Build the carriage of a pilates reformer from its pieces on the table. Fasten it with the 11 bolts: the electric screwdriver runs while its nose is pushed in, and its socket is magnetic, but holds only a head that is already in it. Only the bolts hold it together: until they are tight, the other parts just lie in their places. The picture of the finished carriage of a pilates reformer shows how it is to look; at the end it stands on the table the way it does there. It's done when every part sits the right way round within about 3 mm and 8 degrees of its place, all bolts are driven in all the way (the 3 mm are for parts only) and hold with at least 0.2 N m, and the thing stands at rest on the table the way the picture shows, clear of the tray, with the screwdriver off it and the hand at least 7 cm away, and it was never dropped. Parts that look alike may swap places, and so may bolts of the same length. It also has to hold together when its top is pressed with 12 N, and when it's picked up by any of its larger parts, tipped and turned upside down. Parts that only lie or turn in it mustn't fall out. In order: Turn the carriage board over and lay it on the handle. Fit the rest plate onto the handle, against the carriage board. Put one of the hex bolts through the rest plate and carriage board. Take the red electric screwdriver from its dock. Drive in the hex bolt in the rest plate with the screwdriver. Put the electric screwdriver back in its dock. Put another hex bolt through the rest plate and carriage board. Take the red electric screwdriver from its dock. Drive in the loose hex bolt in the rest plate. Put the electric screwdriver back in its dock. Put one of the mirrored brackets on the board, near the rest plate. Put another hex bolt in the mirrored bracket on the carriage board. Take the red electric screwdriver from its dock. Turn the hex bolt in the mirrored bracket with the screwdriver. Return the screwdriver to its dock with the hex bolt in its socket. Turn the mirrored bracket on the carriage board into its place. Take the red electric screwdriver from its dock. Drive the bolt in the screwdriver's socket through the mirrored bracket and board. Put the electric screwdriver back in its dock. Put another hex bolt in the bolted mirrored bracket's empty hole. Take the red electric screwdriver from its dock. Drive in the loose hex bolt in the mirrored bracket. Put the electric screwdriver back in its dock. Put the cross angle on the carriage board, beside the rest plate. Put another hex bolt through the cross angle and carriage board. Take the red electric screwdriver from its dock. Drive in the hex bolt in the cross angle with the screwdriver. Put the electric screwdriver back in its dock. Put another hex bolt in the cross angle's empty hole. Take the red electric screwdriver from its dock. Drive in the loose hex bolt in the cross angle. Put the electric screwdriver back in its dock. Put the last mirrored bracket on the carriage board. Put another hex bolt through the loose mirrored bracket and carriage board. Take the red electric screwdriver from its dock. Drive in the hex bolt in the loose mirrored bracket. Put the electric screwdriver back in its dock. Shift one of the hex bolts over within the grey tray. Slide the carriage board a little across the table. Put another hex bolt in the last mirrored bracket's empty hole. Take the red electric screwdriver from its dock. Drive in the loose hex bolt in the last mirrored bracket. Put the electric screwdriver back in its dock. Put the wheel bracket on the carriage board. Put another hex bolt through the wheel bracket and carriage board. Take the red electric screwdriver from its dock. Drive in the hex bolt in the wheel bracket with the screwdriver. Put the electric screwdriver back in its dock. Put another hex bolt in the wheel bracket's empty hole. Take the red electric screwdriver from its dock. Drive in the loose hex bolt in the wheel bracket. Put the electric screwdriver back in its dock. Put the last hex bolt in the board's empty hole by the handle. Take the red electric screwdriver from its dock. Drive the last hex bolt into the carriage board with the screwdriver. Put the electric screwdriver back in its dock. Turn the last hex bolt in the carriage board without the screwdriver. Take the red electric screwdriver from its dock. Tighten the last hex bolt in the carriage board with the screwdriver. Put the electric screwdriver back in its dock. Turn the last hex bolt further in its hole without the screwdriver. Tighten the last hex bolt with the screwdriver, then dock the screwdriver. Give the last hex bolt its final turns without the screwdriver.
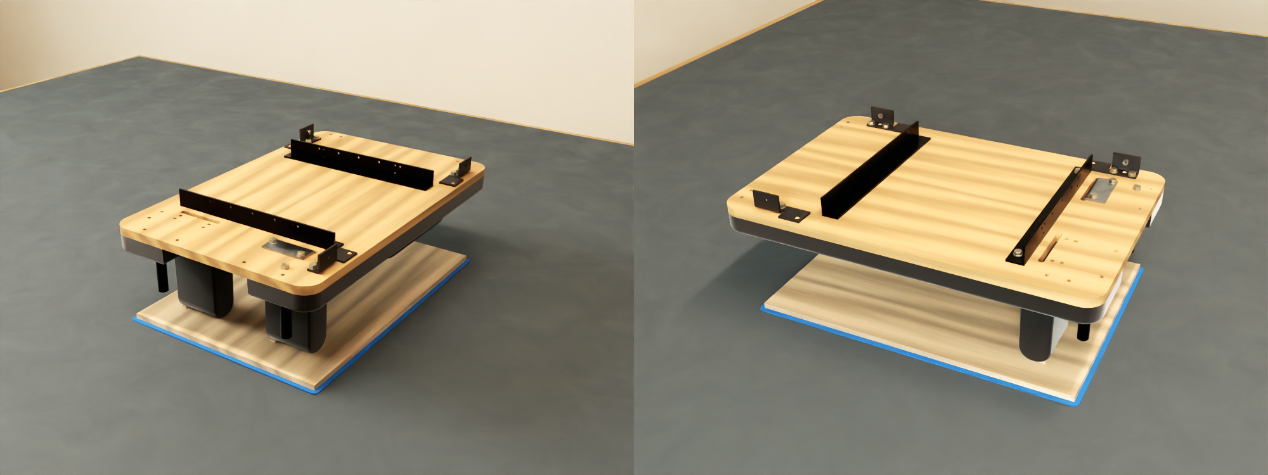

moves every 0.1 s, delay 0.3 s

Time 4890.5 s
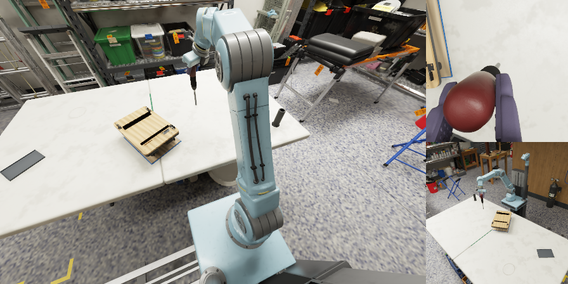C552 R482576420463588528561500580034e517530326

R506498507
R504499504
R501500502
R499499501
hold
